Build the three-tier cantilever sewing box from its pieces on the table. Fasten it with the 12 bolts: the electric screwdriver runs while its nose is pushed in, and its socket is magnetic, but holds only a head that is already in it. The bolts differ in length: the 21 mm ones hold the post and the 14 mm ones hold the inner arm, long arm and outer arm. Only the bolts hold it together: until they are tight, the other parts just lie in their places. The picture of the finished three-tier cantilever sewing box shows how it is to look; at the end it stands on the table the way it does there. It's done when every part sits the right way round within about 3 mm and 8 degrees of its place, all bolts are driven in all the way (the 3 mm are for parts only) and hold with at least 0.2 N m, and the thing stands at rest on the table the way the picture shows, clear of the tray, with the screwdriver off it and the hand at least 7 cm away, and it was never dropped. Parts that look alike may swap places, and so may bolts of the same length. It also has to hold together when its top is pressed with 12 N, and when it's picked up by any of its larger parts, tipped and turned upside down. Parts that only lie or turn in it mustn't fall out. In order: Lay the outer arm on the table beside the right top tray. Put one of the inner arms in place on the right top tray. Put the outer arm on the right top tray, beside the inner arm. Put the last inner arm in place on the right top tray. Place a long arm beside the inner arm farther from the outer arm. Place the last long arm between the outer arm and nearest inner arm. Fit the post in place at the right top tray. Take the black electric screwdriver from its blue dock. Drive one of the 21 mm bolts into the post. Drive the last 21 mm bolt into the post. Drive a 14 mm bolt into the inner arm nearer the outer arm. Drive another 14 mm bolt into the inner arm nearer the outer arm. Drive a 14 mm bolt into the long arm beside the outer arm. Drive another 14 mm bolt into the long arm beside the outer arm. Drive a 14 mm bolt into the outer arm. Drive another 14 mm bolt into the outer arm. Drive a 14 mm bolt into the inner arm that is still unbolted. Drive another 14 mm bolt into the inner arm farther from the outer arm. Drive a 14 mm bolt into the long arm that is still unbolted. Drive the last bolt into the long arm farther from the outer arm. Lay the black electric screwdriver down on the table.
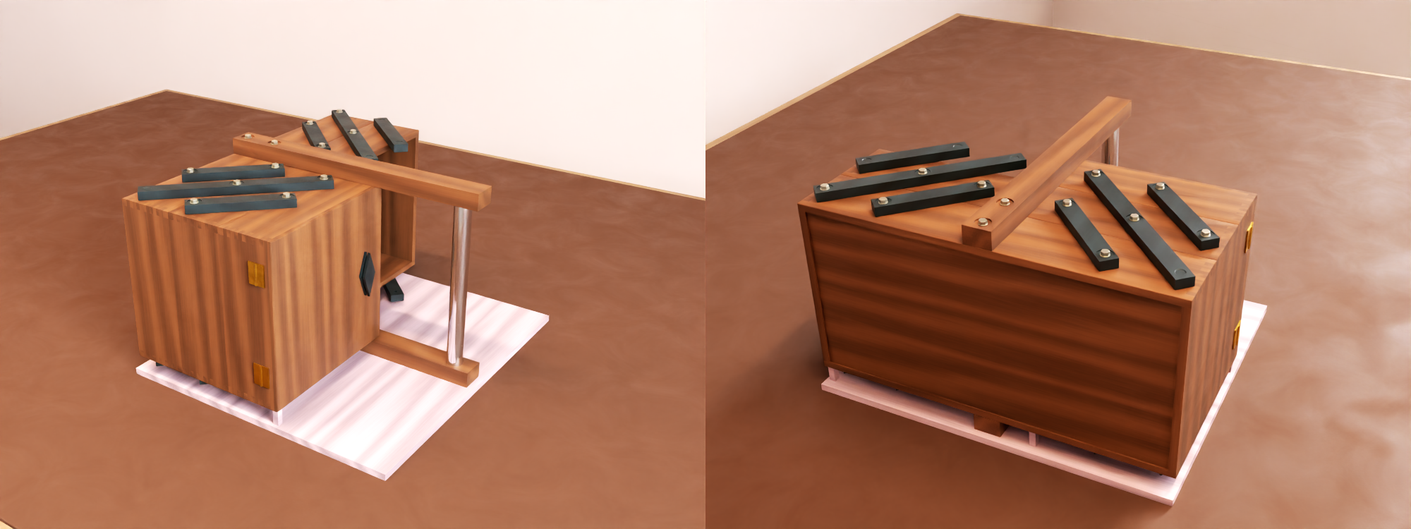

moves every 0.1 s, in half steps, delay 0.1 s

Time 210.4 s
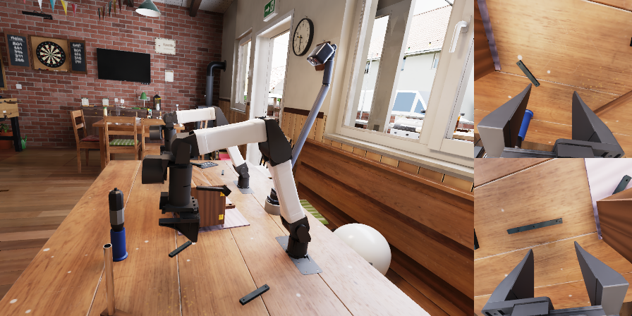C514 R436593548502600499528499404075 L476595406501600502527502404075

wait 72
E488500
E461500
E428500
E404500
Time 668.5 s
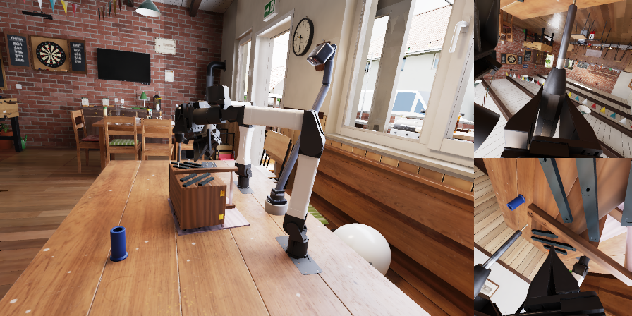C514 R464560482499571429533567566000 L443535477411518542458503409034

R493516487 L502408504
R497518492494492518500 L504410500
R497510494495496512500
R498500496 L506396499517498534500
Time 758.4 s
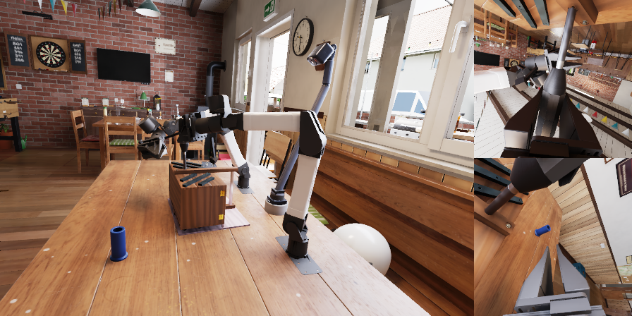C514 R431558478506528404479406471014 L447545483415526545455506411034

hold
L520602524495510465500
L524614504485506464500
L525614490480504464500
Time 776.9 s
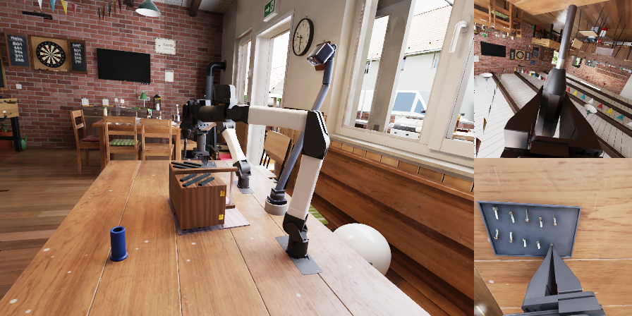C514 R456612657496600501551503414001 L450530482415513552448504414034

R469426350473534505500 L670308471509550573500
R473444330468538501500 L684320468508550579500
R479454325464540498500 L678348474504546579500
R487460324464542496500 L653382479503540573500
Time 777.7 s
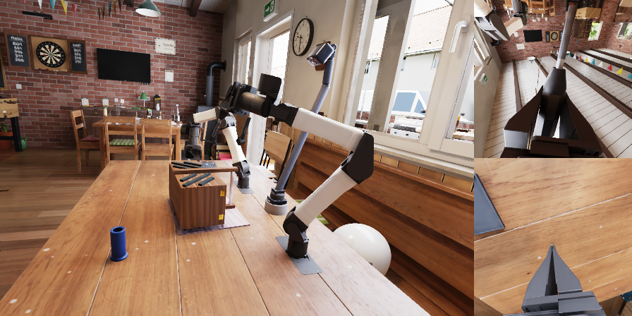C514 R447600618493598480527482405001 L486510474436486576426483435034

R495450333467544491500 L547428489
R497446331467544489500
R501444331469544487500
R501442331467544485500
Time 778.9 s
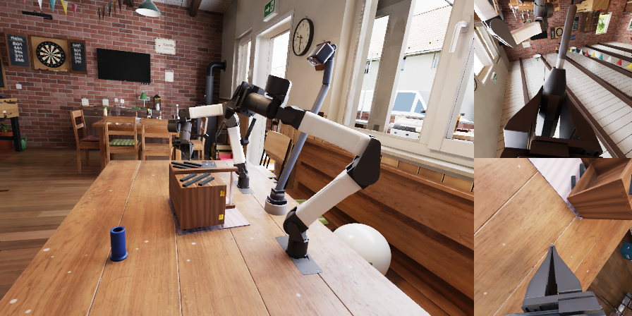C514 R445581556495586449481449416001 L490509474439483578425479437034

R525432352465532470500
R529430352465530468500
R533428355465528464500
R536426357466526462500
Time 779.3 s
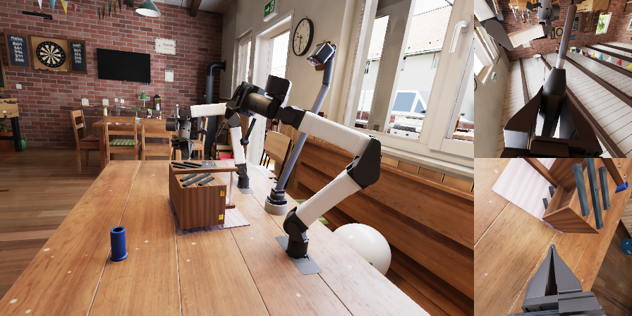C514 R448574536499579439467442426001 L490509474439483578425479437034

R540422359466522460500
R542414361466520460500
R544408366466516460500
R549406368468512459500
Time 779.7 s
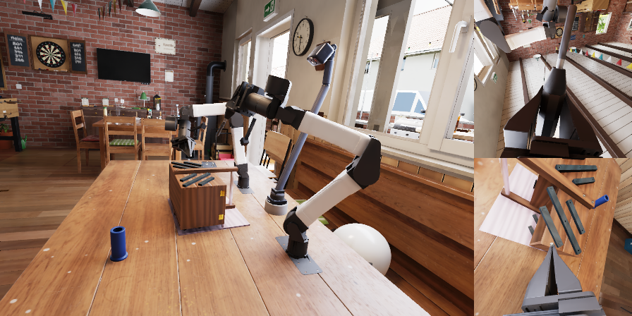C514 R454566517509570429452441435001 L490509474439483578425479437034

R553408373468510457500
R553414373473506451500
R555418373475502449500
R563418374477498447500
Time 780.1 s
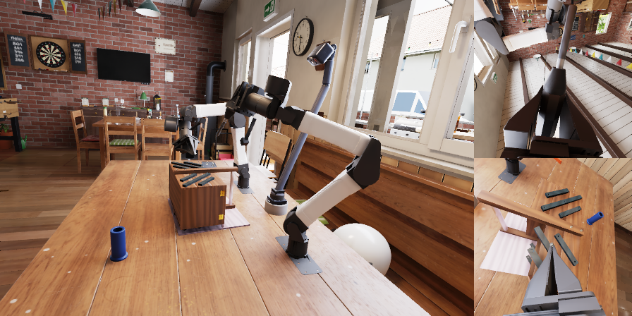C514 R463559501522560423439447441001 L490509474439483578425479437034

R571418376481496448500
R576422381483492446500
R577424391487490450500
R570424406490488459500
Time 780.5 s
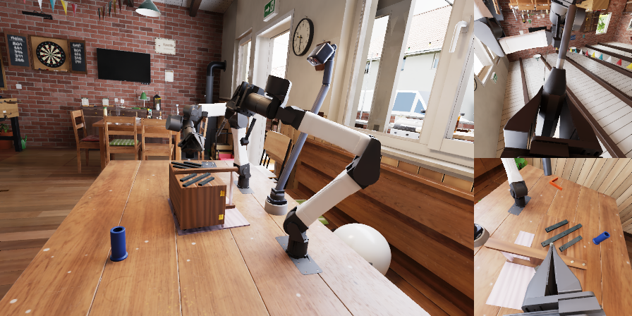C514 R475550485537549422432457440001 L490509474439483578425479437034

R560426428491490471500
R547426456496494483500
R536430481499500494500
R527440495498502500500
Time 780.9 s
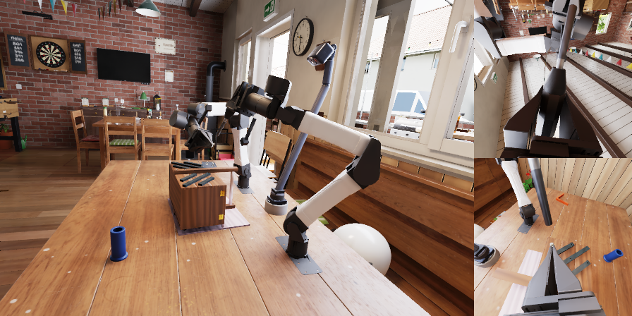C514 R483541477546544423432462438001 L490509474439483578425479437034

R522450502
R520462506500502502500
hold
R514470505
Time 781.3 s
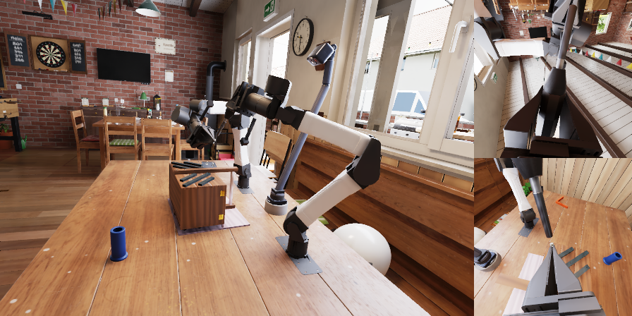C514 R485538476546543422431462438001 L490509474439483578425479437034

hold
hold
hold
hold
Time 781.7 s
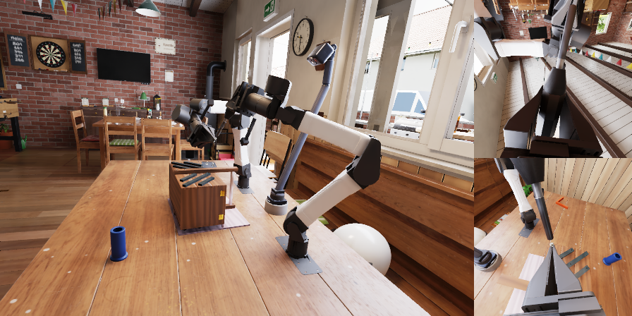C514 R485537476546543422431462438001 L490509474439483578425479437034

R510480505
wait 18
R508482505498500500500 L513438493507498529500
R506484503497500494500 L505442494508498523500
R506484503497500492500 L498446496508498521500
R506484503497500490500 L494448497508498519500
R510480503495498489500 L492454497506498517500
R514474503493496491500 L492460495507498515500
R516472504491494491500 L497462494507498515500
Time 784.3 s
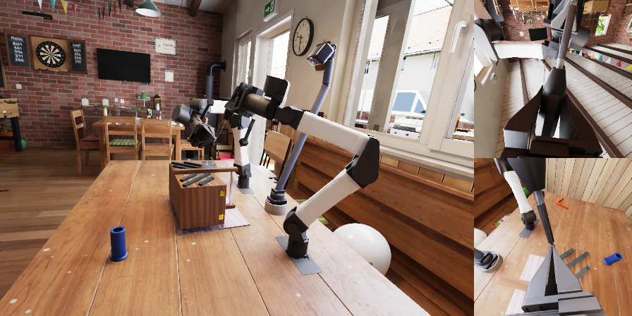C514 R485537476546542422430463439001 L488510475439485578425480437034

R518468506489494493500 L497466492505496513500
R518466506 L497468494
hold
L497468494
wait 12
R518468506 L499468494
R516474502495498493500
R516474500 L501470492
R524466502489494493500 L499474494503496512500
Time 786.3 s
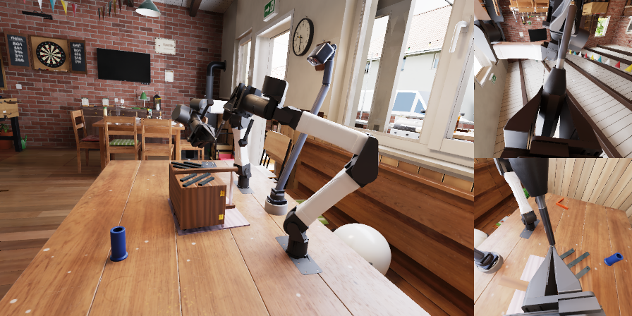C514 R485537476546542422430464439001 L488510474439485578425480437034

R526462503486492495500 L499476494503496510500
R520464504488494497500 L497480494503496508500
R514466505490498497500 L494484495
R514464505 L494488495501496506500
R516460506488496497500 L492490495
R519454510482492498500
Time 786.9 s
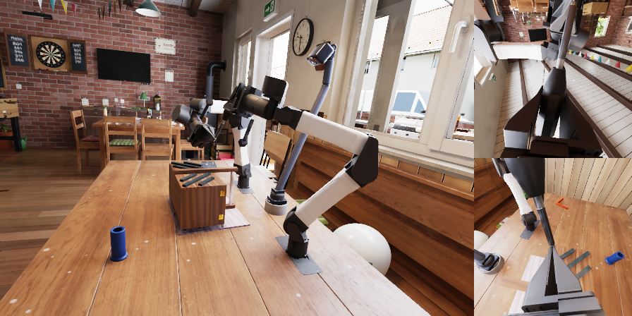C514 R485537476546542422429466439001 L488511474439486578425480437034

R523450512476488500500
R523450512476488502500
R521452512478488502500
R517458510482492500500
R511462507486496501500
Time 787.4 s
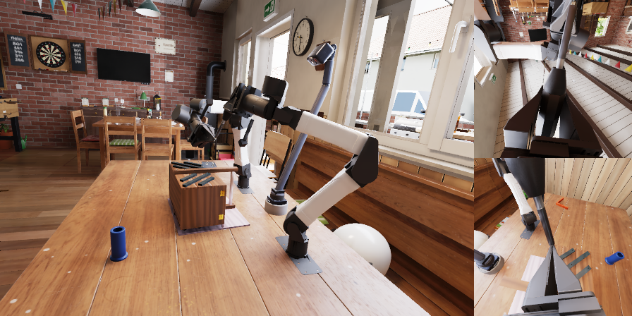C514 R484537476546542422429465439001 L488511474439486578425480437034

R511462507488496499500
R513460507486496501500
R517454512480490502500
R521450514476488504500
hold
R521452514
R515458512482494502500
R511462507488496499500
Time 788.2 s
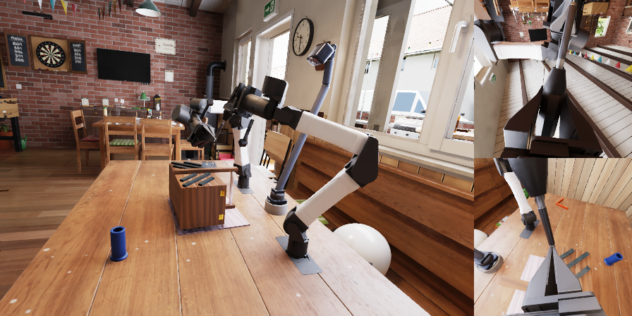C514 R484537477546542422430463439001 L488511475439486578425480437034

R518462506490496497500
R524460504488494497500
R529454507484490496500
R531450509480488496500
R531448509
R531452507
R528458505486492495500
R522462502490496495500
R518462506488496499500
R513464507488496501500
R513464507486494503500
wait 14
R517460508 L490492495502494504500
R525448511480490500500 L486508495498494498500
R535430514474486495500 L480530496497494490500
R547414517468482495500 L474552495494492481500
R556398520463478492500 L470572497490492475500
R564384524457474492500 L466588497489492469500
R571374529453470489500 L466598497487492465500
R571372529 L468598495
hold
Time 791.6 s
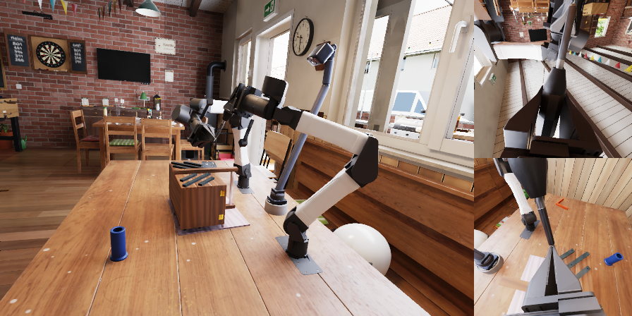C514 R485536476546541421430463439001 L487512475439488578424480437034

L470596495
R567380529 L471590493
R550410523466480495500 L481548492496492481500
R529446515482488498500 L493500491502494500500
R511472509492496501500 L505464490505496513500
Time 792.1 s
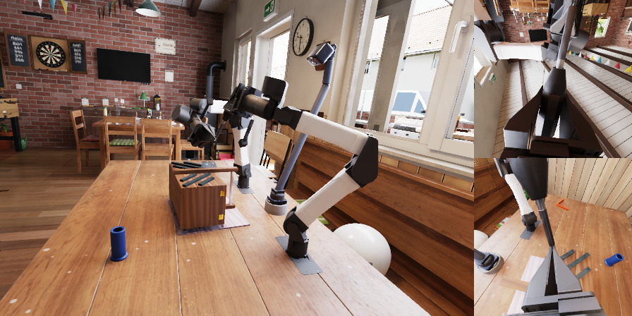C514 R485536476547541422430463439001 L487512475439488578424481437034

R501492506500500504500 L515436489508498523500
R494502503503504506500 L513432489508498525500
R490508501505506507500 L511428489507496527500
R490512499507506509500 L511428489507496527500
R490512499 L511430489
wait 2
